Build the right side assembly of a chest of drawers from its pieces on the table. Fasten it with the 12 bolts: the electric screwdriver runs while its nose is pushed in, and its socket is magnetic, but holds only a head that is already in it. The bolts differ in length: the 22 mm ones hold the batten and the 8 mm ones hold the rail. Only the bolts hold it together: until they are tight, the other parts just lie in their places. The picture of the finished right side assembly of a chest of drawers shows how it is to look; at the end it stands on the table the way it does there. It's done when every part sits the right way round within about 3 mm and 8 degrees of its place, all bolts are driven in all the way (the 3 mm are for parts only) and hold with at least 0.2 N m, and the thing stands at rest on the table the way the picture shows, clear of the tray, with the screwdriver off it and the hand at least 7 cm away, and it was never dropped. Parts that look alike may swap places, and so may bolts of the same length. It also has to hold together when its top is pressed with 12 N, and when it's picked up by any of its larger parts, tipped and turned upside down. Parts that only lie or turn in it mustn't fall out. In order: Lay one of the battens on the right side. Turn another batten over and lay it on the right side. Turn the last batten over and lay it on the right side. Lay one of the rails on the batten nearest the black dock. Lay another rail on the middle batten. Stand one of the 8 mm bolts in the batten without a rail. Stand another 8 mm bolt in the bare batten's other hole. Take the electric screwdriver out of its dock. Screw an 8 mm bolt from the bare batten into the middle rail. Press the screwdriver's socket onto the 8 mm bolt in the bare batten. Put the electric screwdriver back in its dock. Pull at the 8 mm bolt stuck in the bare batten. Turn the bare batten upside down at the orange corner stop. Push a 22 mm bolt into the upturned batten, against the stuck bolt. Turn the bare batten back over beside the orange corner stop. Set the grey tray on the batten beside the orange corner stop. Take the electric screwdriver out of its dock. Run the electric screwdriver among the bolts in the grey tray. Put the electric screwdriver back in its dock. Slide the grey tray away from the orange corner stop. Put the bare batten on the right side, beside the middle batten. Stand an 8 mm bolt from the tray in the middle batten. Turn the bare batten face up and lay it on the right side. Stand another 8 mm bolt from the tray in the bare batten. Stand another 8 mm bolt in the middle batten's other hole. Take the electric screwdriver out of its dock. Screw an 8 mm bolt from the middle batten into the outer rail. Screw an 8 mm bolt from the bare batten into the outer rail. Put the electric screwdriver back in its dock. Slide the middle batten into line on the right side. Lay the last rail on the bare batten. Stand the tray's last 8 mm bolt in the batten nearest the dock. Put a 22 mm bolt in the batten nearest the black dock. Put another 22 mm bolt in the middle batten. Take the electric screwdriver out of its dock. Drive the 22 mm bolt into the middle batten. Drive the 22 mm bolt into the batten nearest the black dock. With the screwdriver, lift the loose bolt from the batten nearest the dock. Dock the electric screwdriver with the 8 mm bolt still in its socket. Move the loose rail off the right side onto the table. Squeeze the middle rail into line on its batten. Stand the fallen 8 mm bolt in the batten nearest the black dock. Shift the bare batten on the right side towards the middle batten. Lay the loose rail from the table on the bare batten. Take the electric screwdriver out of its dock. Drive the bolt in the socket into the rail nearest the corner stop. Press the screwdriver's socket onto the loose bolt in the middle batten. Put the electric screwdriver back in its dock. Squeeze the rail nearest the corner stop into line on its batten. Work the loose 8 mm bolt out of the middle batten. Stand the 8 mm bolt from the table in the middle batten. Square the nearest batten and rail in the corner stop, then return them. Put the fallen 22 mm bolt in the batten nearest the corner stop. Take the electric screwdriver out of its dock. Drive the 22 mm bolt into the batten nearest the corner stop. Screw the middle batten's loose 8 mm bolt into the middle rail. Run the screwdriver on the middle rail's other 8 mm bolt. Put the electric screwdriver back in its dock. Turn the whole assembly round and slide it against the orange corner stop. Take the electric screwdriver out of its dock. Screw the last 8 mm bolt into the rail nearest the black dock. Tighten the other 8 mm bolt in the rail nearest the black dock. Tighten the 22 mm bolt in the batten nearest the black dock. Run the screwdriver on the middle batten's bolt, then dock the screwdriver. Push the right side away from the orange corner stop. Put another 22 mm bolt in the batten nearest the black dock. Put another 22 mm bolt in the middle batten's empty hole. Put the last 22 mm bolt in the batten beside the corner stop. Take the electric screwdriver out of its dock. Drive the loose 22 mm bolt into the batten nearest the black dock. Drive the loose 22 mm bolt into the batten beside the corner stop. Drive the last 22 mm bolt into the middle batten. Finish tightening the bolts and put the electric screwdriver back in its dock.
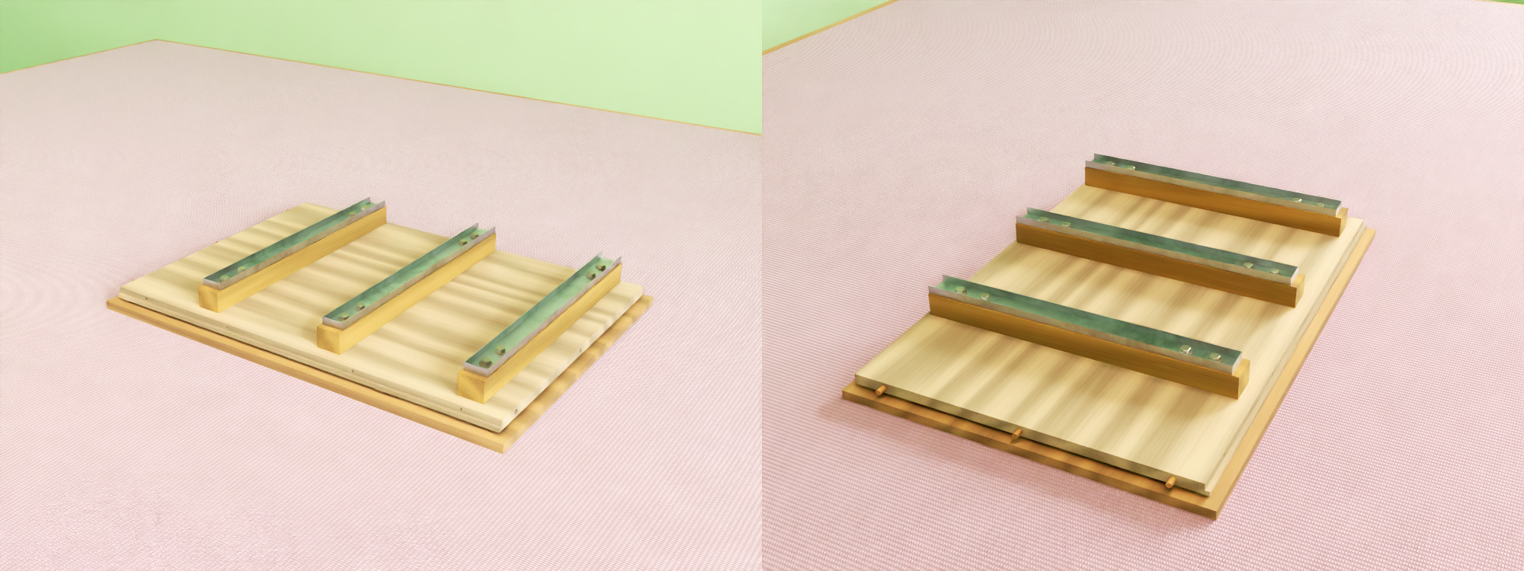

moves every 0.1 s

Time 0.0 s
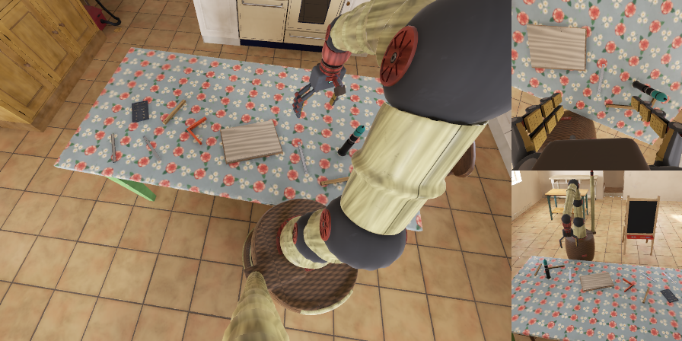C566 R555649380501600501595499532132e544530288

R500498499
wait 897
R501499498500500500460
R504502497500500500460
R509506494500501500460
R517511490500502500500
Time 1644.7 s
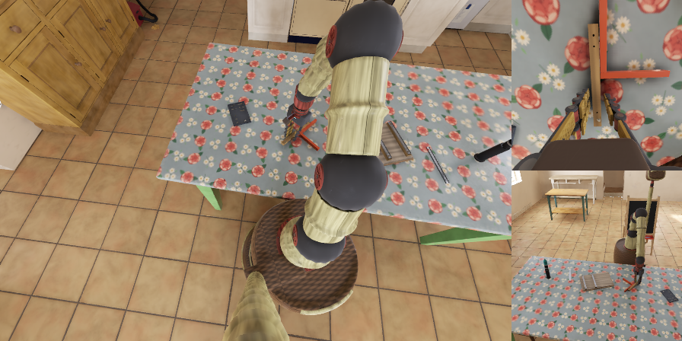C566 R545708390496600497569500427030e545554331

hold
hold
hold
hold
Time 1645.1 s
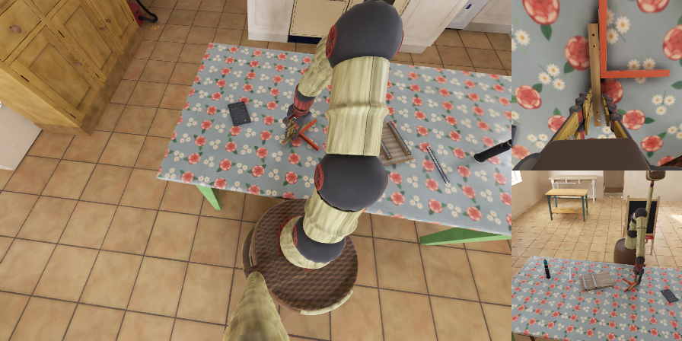C566 R545708389496600497569500427021e545554331

R500499499500500500503
hold
R500498499500500500506
hold
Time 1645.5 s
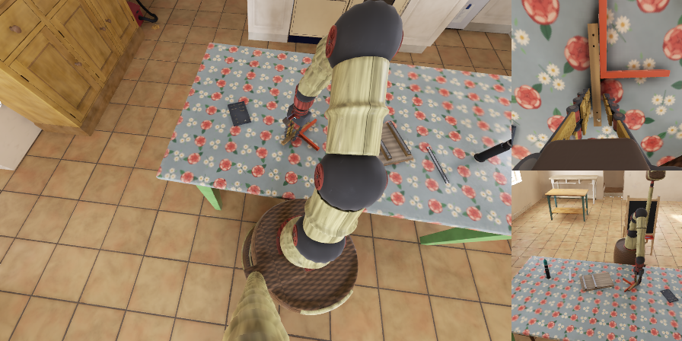C566 R545708389496600496569500427026e545554331

hold
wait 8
R500497499
R500496500
R500494500
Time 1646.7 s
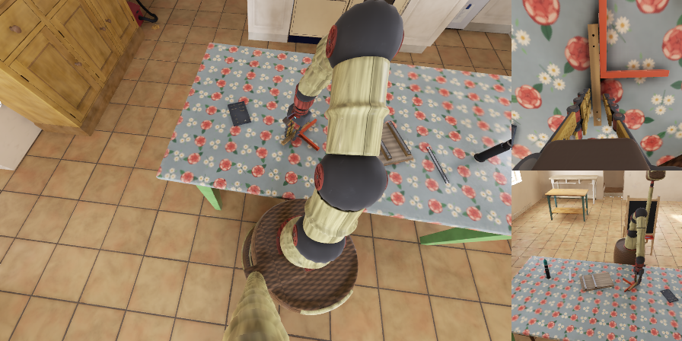C566 R545708389496600496569500427026e545554331

R500492500
R501489499
R501488499
R501487499
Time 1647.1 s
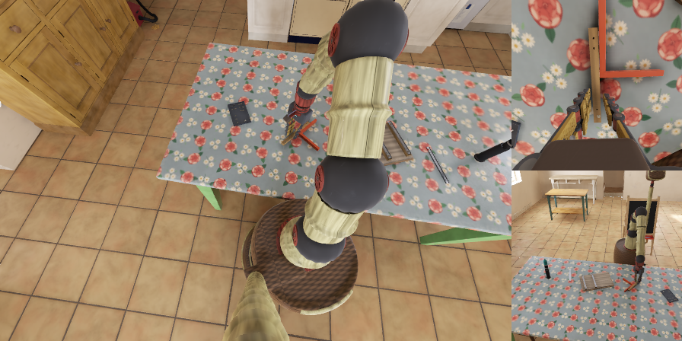C566 R546704390496600497569500427027e545552328

R500488499
R499490499
R499492500
R500493500
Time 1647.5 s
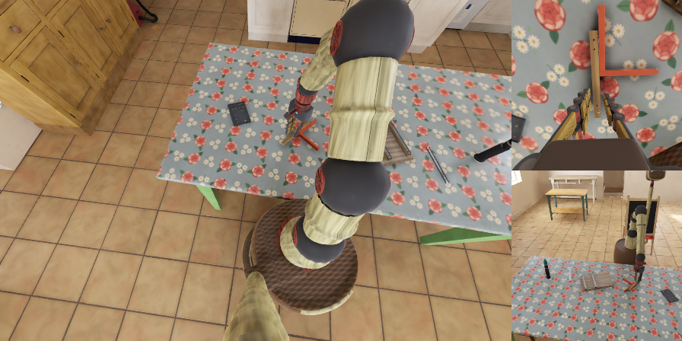C566 R546701390496600497569500427027e545550327

hold
hold
hold
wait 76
R500495499
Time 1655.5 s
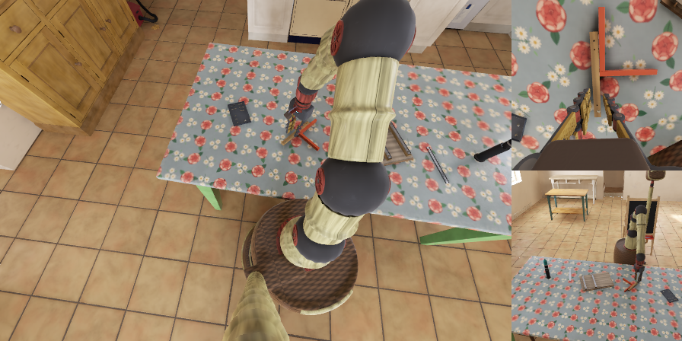C566 R546700390496600496569500427027e545549326

R499492499
R495489502501498500500
R490488505501495500540
R482489511500491499540
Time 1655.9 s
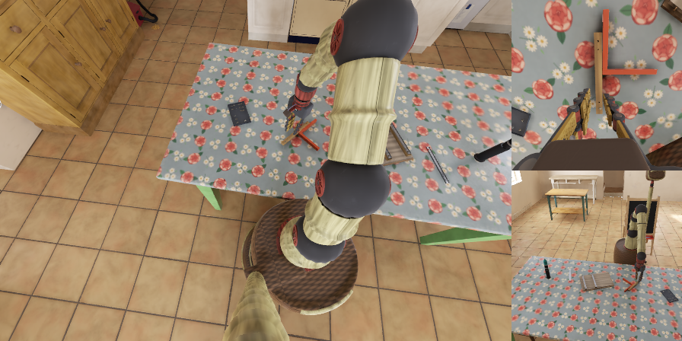C566 R544697391496600497570500429027e543548324

R474492516500488499540
R464496522500484500540
R458499526501481500540
R455501528502480500540
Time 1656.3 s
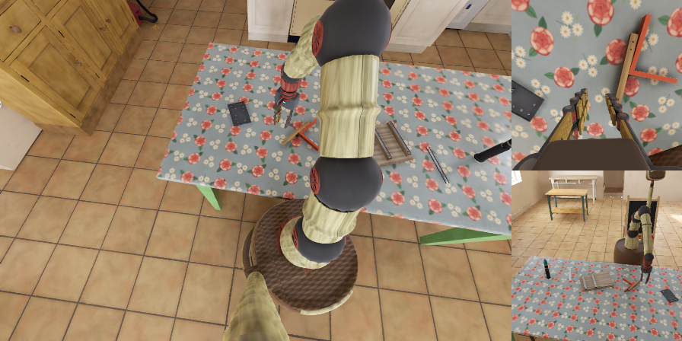C566 R532695399498600496583500444037e536551329

R455501528502480500540
R455501528501479500540
R455500528501479500540
R455501529502479501537
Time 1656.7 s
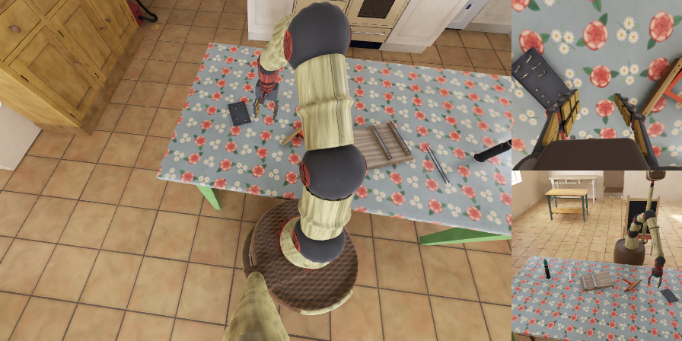C566 R510696413501600497597499476078e526558336

R455502528502479501500
R455502528502480501500
R455501529502480501500
R459502527502481501500
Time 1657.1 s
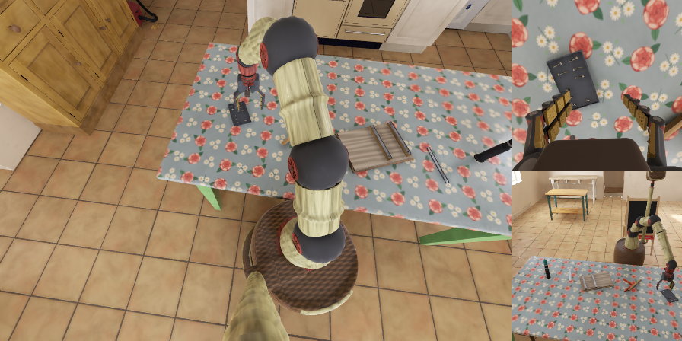C566 R490697425501600499600499506105e516567343

R464505524502483501500
R473507518502487502500
R482508512501491501500
R490507506501495501500
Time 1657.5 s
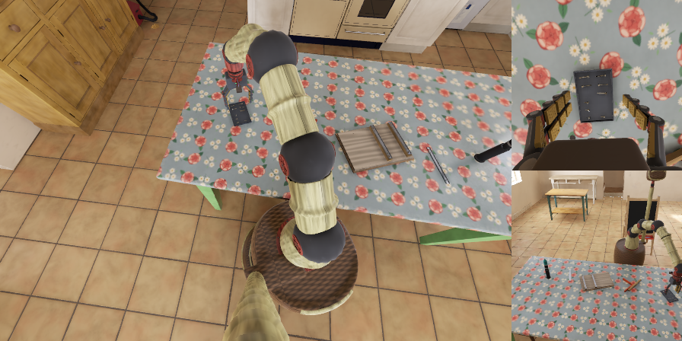C567 R478700433501600501596499526106e510576348

R496507502
R501504500
R502501500
hold
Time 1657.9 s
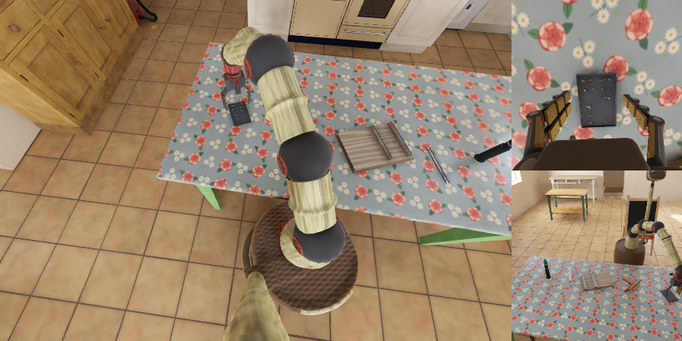C567 R476703434500600501596500528106e509578349

hold
R501499499
hold
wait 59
R502499498
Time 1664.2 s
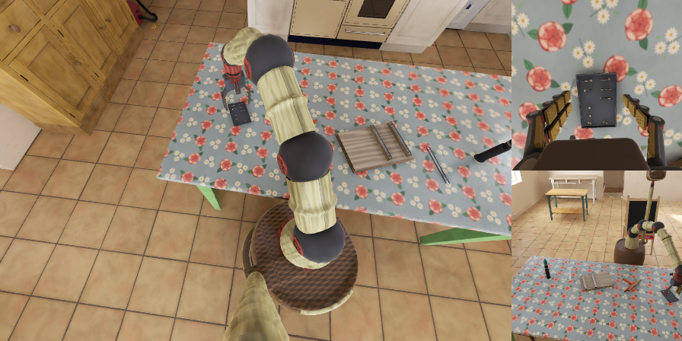C567 R476703434500600501596500528106e509578349

R502500497
R503502495
R503503493500499500500
R503506490
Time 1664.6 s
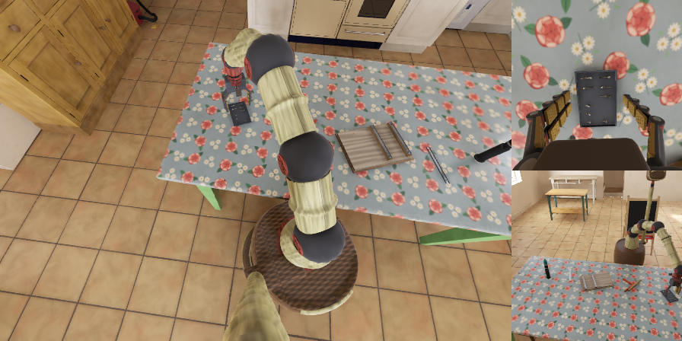C567 R477705432500600501596500528106e509578349

R503507489
R503507490
R503506493
R503506495
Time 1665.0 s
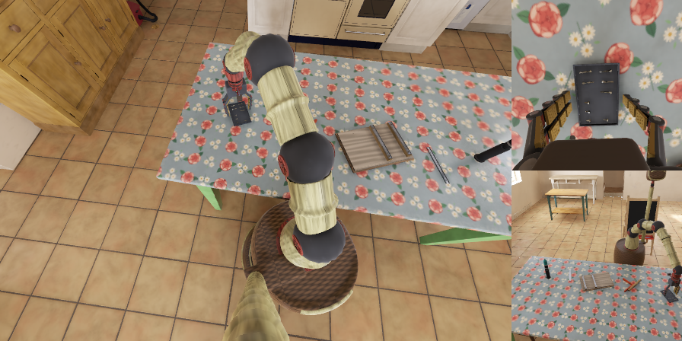C567 R478709429500600501596500529106e509577348

R502505497
R502504498
R502503499
R502502499
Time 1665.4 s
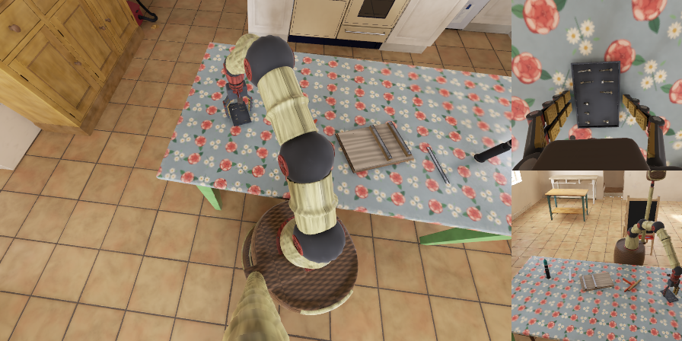C567 R478711428500600501596500529106e509578348

R501502499
R501501499
hold
hold
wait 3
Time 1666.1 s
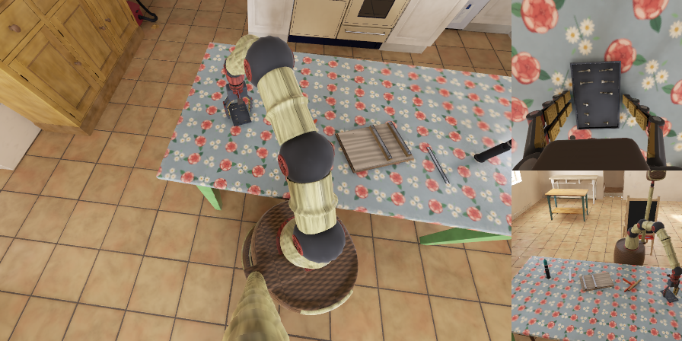C567 R478712428500600501596500529106e509579349

hold
R501499500
hold
R501500499
R501500499
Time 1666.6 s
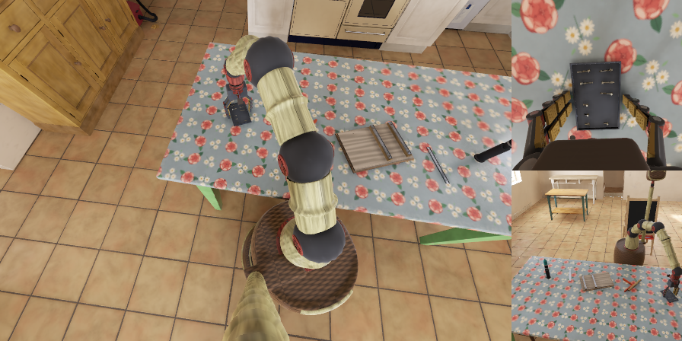C567 R478712428500600501596500529106e509579349

R501500499
hold
R501500499
hold
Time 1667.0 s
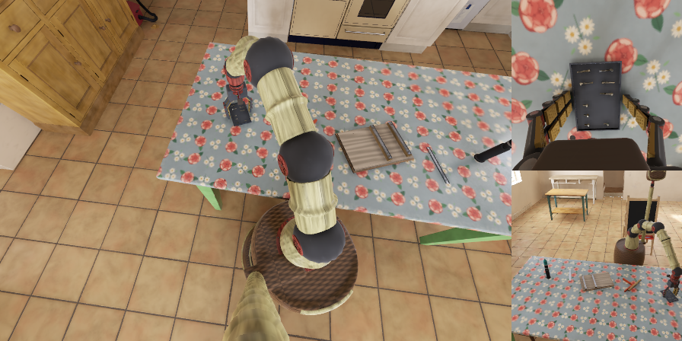C567 R478713428500600501596500529106e508579349

R501500499
R501500500
R501501500
R501498499
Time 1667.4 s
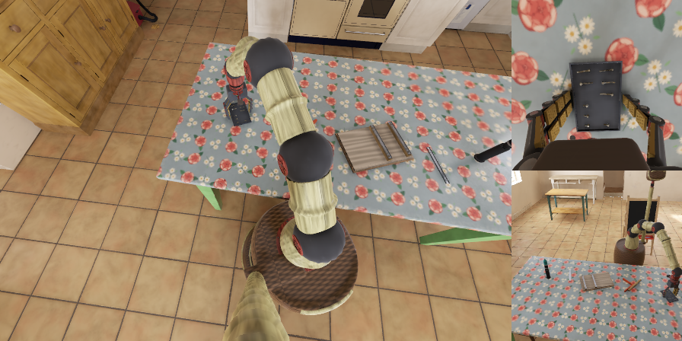C566 R478713428500600501596500529106e508580350

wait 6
R501498500
hold
hold
R502497499
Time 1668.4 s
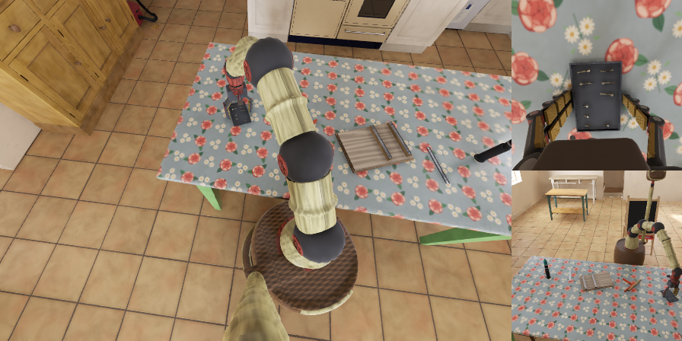C567 R478713428500600501596500529106e508580349

R502496499
R501496499
hold
R501497499
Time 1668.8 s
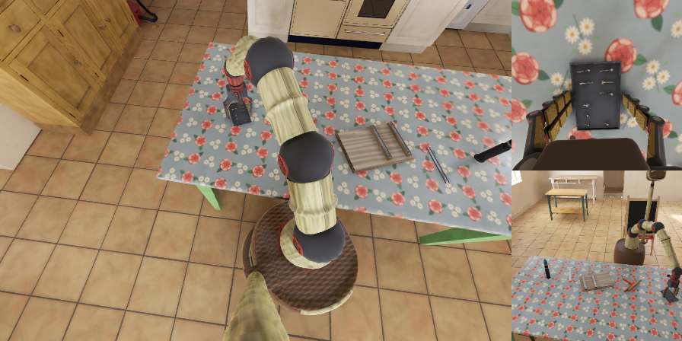C567 R478713428500600501596500529106e508579349

hold
hold
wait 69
R501498499500500500496
hold
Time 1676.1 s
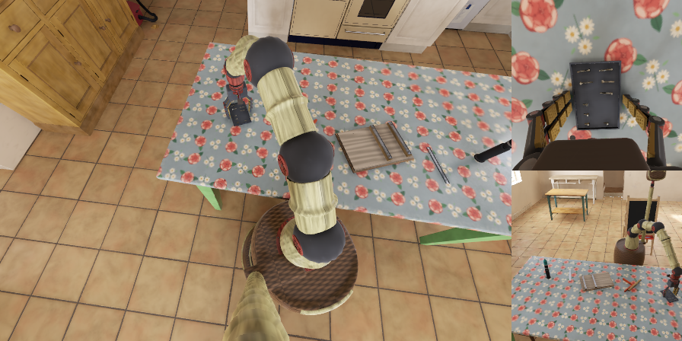C567 R478712428500600501596499529106e509579349

hold
R501498500500500500507
hold
hold
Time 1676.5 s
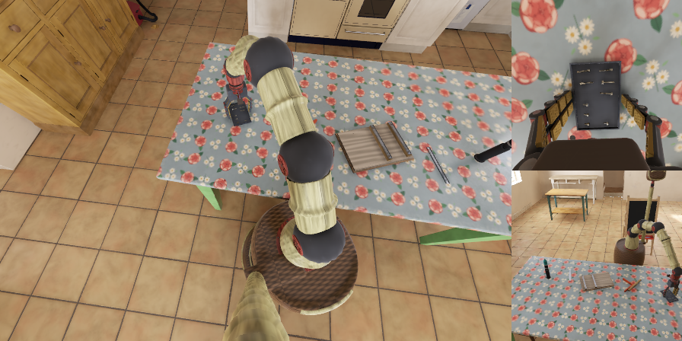C567 R478712428500600501596499529102e508579349

R501498499500500501497
hold
hold
R501499499500500500504
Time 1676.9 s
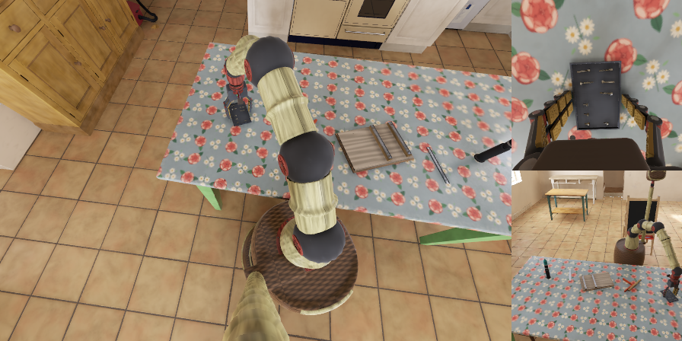C567 R478712428500600501596500529102e509579349

hold
hold
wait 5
R501498499500500500495
hold
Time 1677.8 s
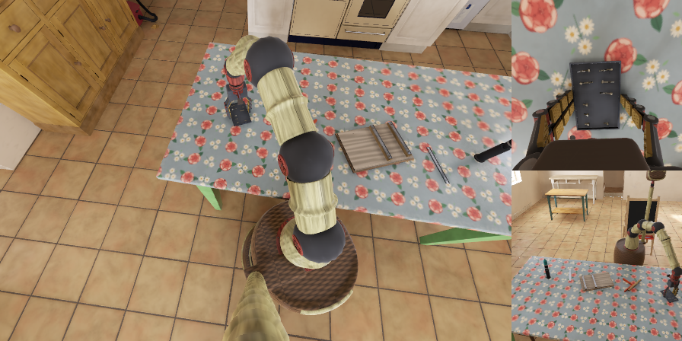C567 R478712428500600501596500529096e509579349

hold
R501498500500500500505
hold
R500498499501500500504
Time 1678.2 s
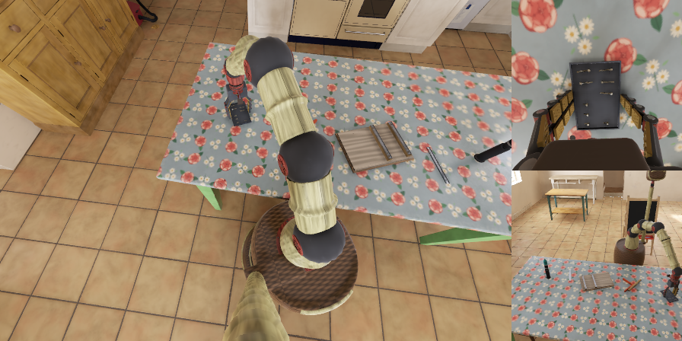C567 R478712428500600501596499528096e508579349

hold
hold
R500498500500500500490
hold
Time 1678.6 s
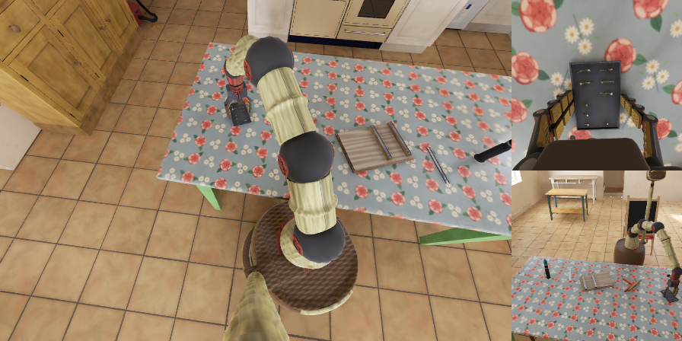C567 R478712428500600501596499528096e508579349

hold
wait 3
R501498499
hold
hold
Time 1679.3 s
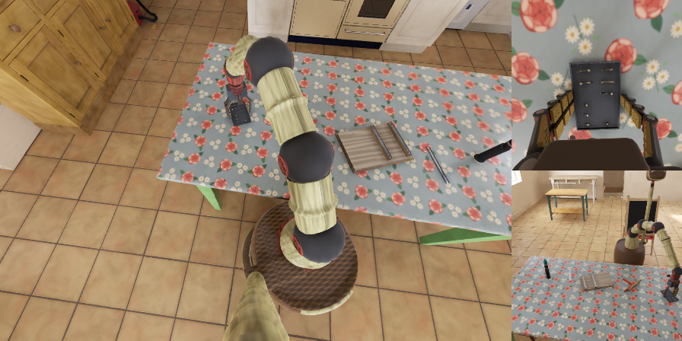C567 R478712428500600501596499529095e508579349

hold
hold
hold
hold
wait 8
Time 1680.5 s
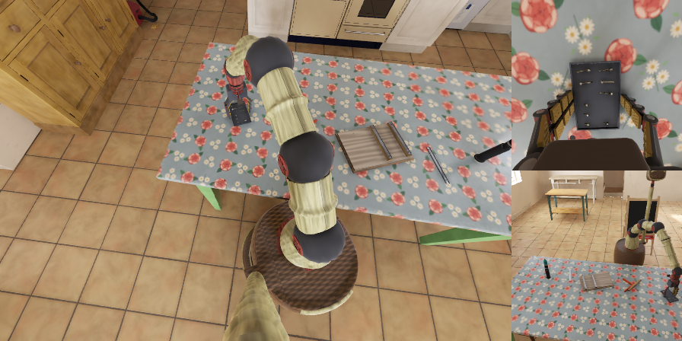C567 R478712428500600501596499528095e509579349

hold
hold
hold
hold
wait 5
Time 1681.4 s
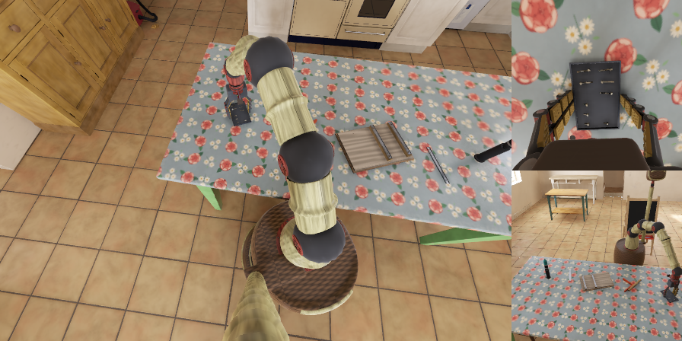C567 R478712428500600501596499528095e509579349

hold
R501497499
R501496499
R501495499
hold
R501494500
R501493500
